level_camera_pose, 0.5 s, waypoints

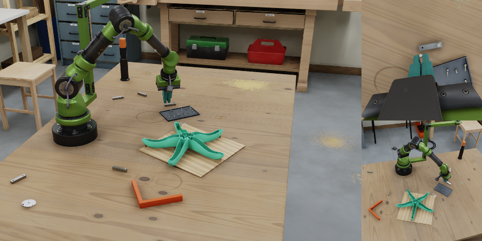R -66 764 1792, -9 95 31, 96 0 27, 6. Camera 809, 0 44 90, 100 1 0
R484691698491595531596500527006

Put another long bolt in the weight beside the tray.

R484691701485580557596500526000
